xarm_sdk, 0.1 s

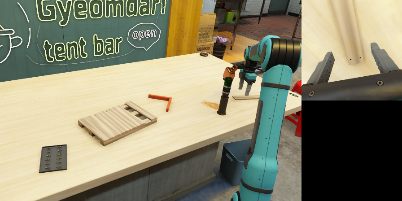R 550 -563 50, 1 0 -100, -89 45 -1, 70. Base. Camera -257 784 725, 68 -56 -47, -60 -80 7
arm.set_servo_cartesian([549.8, -563.4, 50.1, -179.7, 0.1, -117.0])
arm.set_gripper_position(543)
base.move(0.0, 0.0, 0.0)

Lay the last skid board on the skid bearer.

arm.set_servo_cartesian([549.5, -562.8, 48.5, -179.7, 0.1, -117.0])
arm.set_gripper_position(373)
base.move(0.0, -0.1, 0.0)
